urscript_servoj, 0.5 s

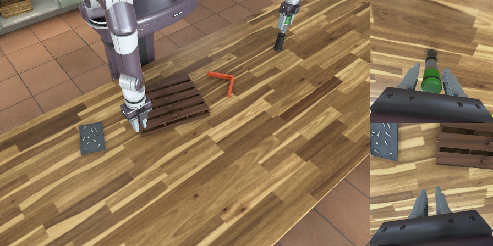R joints 15 52 13 115 45 0 -60, 370 -270 150, 0 0 -100, 0 100 0, 22. L joints 67 77 -6 70 0 38 -66, 264 662 149, 0 0 -100, -1 100 0, 56. Torso joints 847. Base. Camera 1016 -581 1022, -49 40 -77, 62 79 1
servoj([0.2613, 0.9084, 0.2209, 2.0091, 0.7835, 0.0029, -1.0492]) # right
rq_move(196) # right
servoj([1.1636, 1.3429, -0.0976, 1.2277, -0.0012, 0.6658, -1.1577]) # left
rq_move(104) # left
set_torso([0.847])
set_base([0.000, 0.000, 0.0000])

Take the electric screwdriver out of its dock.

servoj([0.2612, 0.9104, 0.2176, 2.0108, 0.7836, 0.0026, -1.0491]) # right
servoj([1.1628, 1.3872, -0.0906, 1.1918, -0.0011, 0.6449, -1.1571]) # left
set_base([0.000, 0.000, 0.0001])
